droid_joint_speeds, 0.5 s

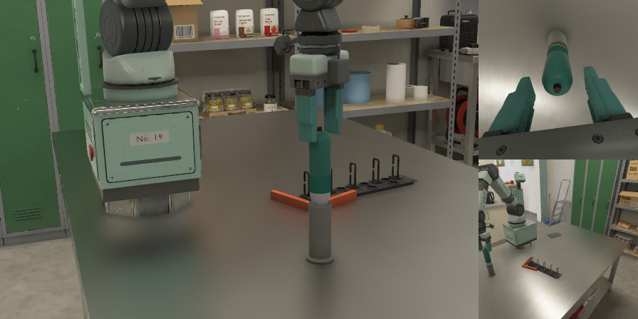R joints 73 31 17 112 -13 39 11, 223 -418 225, 1 0 -100, 87 49 1, 58. Camera -203 -1332 449, 29 92 -26, 95 -31 -3

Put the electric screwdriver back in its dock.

[0.10, -0.17, 0.10, -0.07, 0.08, 0.24, -0.07, 0.39]
